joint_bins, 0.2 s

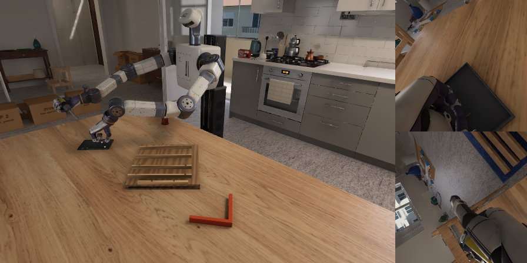R joints 73 17 -92 48 -15 -39 -99, 878 -185 167, 89 15 43, 46 -39 -80, 0, tips 68 93 80, 21 45 85, 5 41 82, -11 40 79, -29 45 76. L joints 56 23 -38 58 58 -65 -23, 726 192 19, 0 0 -100, -79 61 0, 0, tips 18 -40 106, 19 -53 107, 7 -44 66, -10 -42 59, -21 -41 53. Torso joints 604. Base. Camera 914 1274 564, -52 -74 -43, -82 57 1

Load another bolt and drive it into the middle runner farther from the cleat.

128 128 128 128 128 128 128 0 128 128 128 128 128 128 128 128 128 128 128 128 128 128 128 128 130 130 125 152 113 81 0 128 127 127 128 129 128 128 128 127 128 127 127 127 128 127 128 128 128 128
